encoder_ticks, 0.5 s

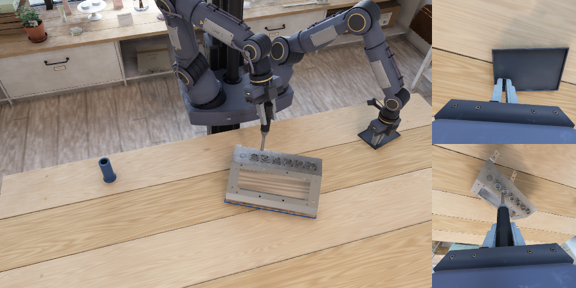R joints -36 17 -3 94 -24 59 21, 469 -44 310, 35 12 -93, -32 95 0, 28. L joints 18 38 -22 91 -4 42 -22, 437 459 18, -1 -1 -100, -17 99 0, 7. Torso joints 456. Base. Camera 1204 -411 1092, -64 17 -75, 27 96 -1
1641,2246,2011,3117,1772,2722,2286,28,2248,2484,1795,3079,2002,2530,1801,7,456,0,0,2048

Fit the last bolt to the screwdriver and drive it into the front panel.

1640,2246,2011,3116,1773,2723,2285,0,2253,2489,1796,3079,2003,2525,1798,0,456,0,0,2048
